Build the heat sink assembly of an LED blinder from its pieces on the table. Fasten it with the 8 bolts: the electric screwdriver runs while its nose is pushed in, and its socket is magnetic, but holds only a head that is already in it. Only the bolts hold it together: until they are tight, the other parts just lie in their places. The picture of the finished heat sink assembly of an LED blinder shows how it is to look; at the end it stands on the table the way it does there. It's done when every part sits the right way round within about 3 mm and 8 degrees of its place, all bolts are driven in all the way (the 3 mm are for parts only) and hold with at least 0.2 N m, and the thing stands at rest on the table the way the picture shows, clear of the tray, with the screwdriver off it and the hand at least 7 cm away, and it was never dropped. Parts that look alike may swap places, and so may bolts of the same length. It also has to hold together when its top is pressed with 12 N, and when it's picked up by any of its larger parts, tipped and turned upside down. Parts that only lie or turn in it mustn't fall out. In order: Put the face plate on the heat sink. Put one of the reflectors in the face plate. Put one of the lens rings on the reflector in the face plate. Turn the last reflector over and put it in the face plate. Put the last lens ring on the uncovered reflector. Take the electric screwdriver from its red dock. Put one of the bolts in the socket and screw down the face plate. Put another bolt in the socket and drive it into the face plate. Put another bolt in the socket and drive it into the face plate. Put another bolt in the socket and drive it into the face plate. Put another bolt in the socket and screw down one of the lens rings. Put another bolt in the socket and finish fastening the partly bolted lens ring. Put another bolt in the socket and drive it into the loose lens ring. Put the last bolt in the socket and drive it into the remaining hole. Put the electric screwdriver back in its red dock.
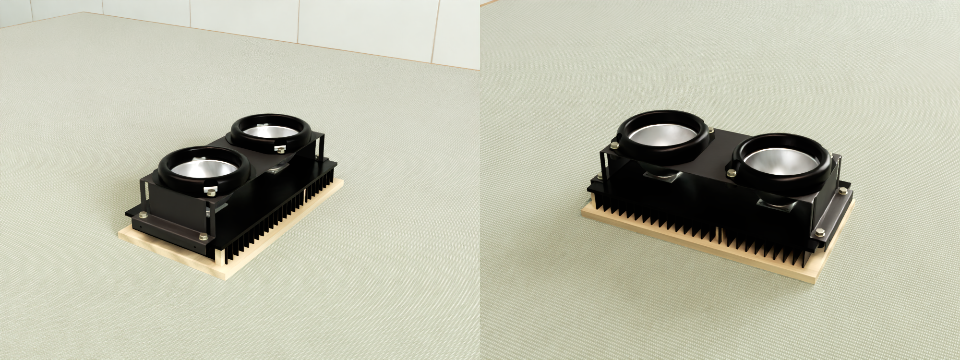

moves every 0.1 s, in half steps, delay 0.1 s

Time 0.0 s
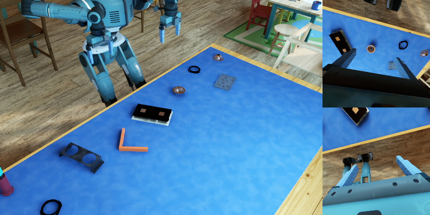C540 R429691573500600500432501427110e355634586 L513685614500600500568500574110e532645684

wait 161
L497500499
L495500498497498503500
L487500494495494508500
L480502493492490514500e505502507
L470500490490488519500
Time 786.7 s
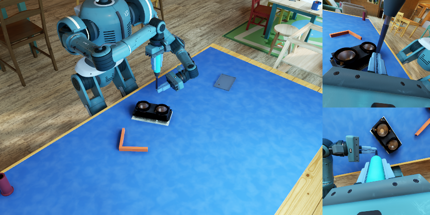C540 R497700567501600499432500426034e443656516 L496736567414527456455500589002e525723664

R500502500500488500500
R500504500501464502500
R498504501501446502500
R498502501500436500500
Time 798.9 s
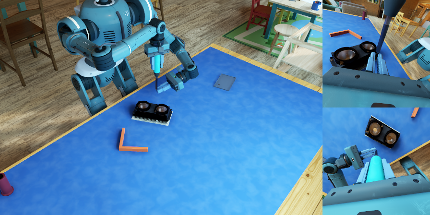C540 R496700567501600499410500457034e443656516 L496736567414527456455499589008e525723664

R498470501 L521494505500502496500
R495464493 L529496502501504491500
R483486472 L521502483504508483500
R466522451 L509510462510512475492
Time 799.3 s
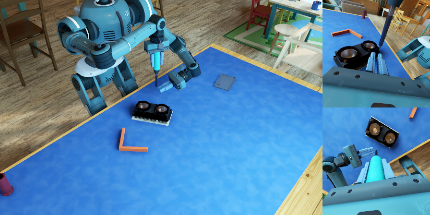C540 R496696567500600499410500457034e443654516 L499735568414529457455500589008e527721663

R461552444 L499514447513514472500
R468562450 L496518444512516470500
R481558469500498500500 L493516449511516472500
R491548487 L493514453508514477500
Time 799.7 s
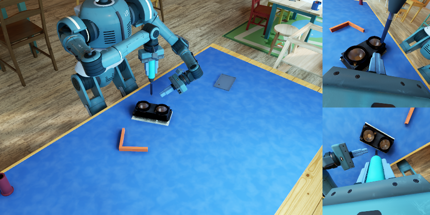C540 R489704556501600499410500457034e433660508 L501738558418549469465501594000e531717648

R497532497500500500500 L493510466507510484500
R501518502 L494508479505506490500
hold
hold
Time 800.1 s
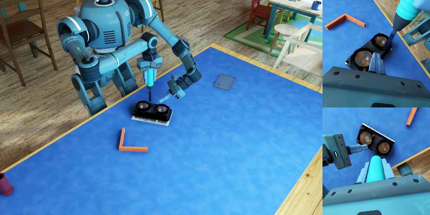C540 R488712554501600499410501457034e430664507 L499741551423560479473500596000e531713636

L500500500
hold
hold
hold
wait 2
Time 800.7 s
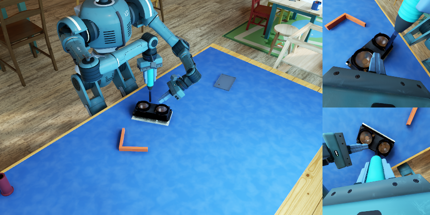C540 R488712554501600499410500457034e431664507 L499741550423560479473500596000e531713636

hold
hold
hold
hold
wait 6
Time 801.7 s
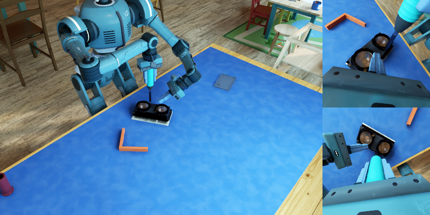C540 R488712554501600499410500457034e431664507 L499741550423560479473500596000e531713636

hold
hold
hold
hold
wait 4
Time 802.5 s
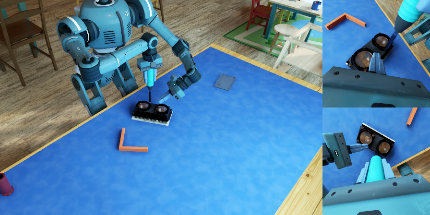C540 R488712554501600499410500457034e431664507 L499741550423560479473500596000e531713636

hold
hold
hold
hold
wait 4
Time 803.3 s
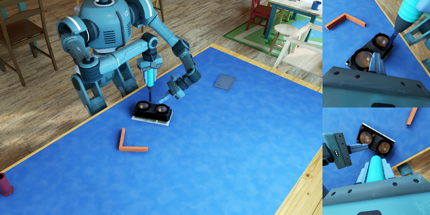C540 R488712554501600499410500457034e431664507 L499741550423560479473500596000e531713636

hold
hold
hold
hold
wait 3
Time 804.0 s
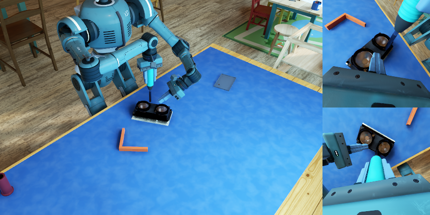C540 R488712554501600499410500457034e431664507 L499741550423560479473500596000e531713636

hold
hold
hold
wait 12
R497498499 L500502500
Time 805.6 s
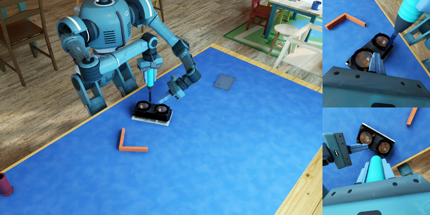C540 R488712554501600499410500457034e431664507 L499741550423560479473500596000e531713636

R497500497
R497502497 L499506498
R497504499 L500506500
R500504500 L498508501
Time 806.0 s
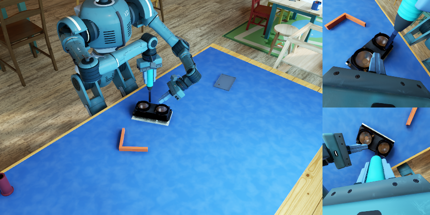C540 R488712554501600499410501457034e430664507 L499741550423560479473500596000e530713636

R500504500 L501506502
R500502500 L500506500
L500506500
R500500500 L500506500
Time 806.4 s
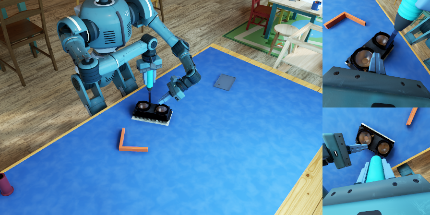C540 R487714554501600499410500457034e430665507 L499743550423560479473500596000e530713636

R500502500 L500506500
L500510500
R499500498 L500512500
hold
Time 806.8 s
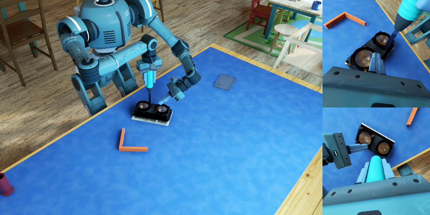C540 R487714554501600499410500457034e430665507 L499743550423560478473500596000e530713636

hold
hold
hold
hold
hold
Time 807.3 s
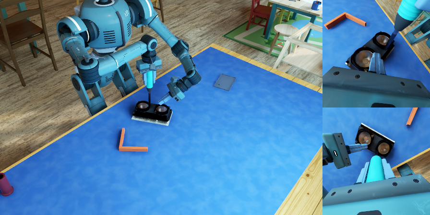C540 R487714554501600499410501457034e430665507 L499743550423559478473500596000e530713636

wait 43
R500500500
R500502500
R501506497
R501510497
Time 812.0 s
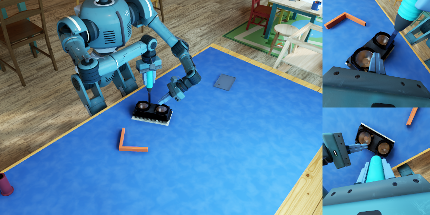C540 R487714554501600499410501457034e430665507 L499743550423559478473500596000e530713636

R502512499
hold
R500508500
R498508501
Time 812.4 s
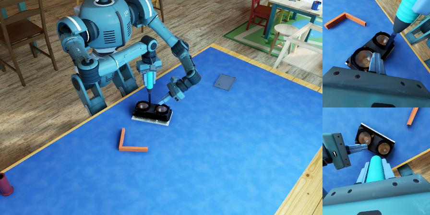C540 R487715554501600499410500457034e430666507 L499743550423559478473500596000e530713636

hold
R497508499
hold
R499508498
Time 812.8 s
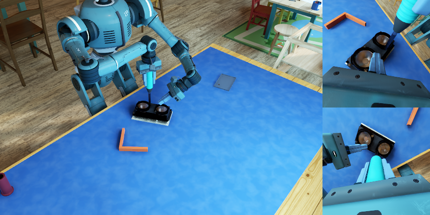C540 R487715554502600499410501457034e429666507 L499743550423559478473500596000e530713636

R501510497
hold
R502508499
R502508499
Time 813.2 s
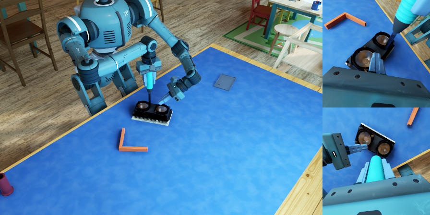C540 R487716554501600499410501457034e429666507 L499743550423559478473500596000e530713636

R500510500
hold
R498508501
hold
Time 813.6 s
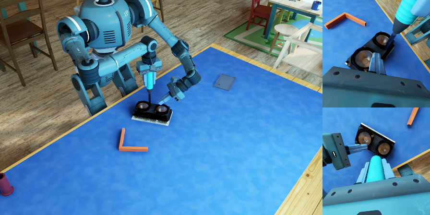C540 R487716554501600499410501457034e430666507 L499743550423559478473500596000e530713636

R497510499
R499510498
hold
hold
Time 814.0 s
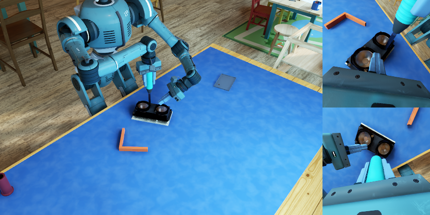C540 R487716554502600499410501457034e429666507 L499743550423559478473500596000e530713636

hold
hold
R500510500
hold
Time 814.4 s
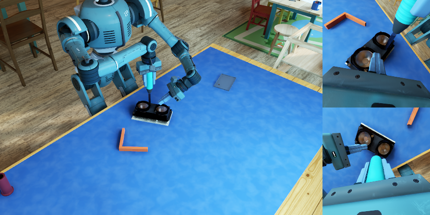C540 R487716554501600499410501457034e429666507 L499743550423559478473500596000e530713636

hold
hold
hold
hold
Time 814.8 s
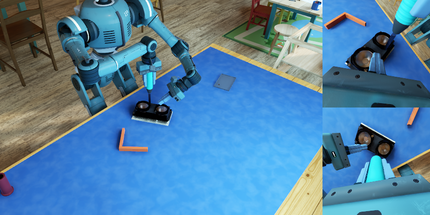C540 R487716554501600499410501457034e429666507 L499743550423559478473500596000e530713636

hold
Re501532502
hold
hold
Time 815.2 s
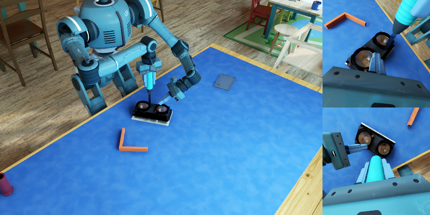C540 R487716554501600499410501456034e430668507 L499743550423559478473500596000e530714636

hold
hold
R499510498
hold
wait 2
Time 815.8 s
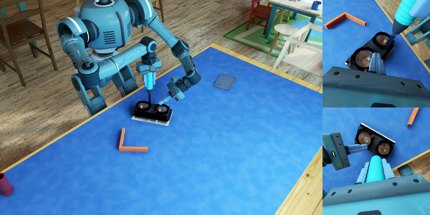C540 R487716554501600499410501457034e430670507 L499743550423559478473500596000e530714636

hold
R500510500
hold
hold
hold
hold
R499510498
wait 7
Re501514502
hold
hold
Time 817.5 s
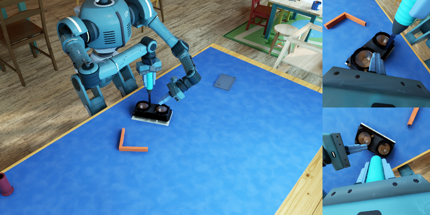C540 R487717554501600499410501457034e430671507 L499743550423559478473500596000e530714636

hold
hold
hold
hold
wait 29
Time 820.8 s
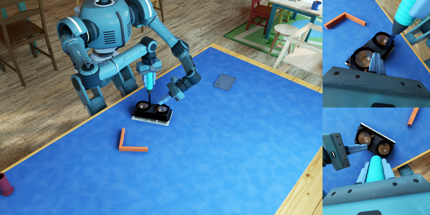C540 R487717554501600499410501457034e430671507 L499743550423559478473500596000e530714636

hold
hold
hold
hold
R500504500
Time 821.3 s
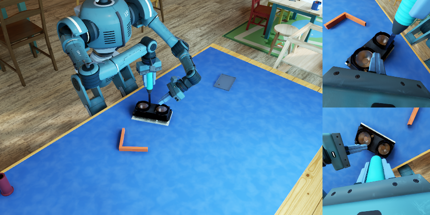C540 R487717554501600499410501457034e430671507 L499743550423559478473500596000e530714636

R502498499
R500490500
R499480498
R499468498
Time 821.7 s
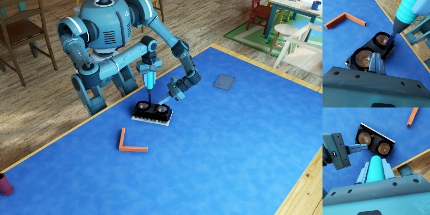C540 R487715554501600499410501457034e430671507 L499743550423559478473500596000e530714636

R499462498
R500466500
R500470500e500472500
R500480500 L500508504e501496502
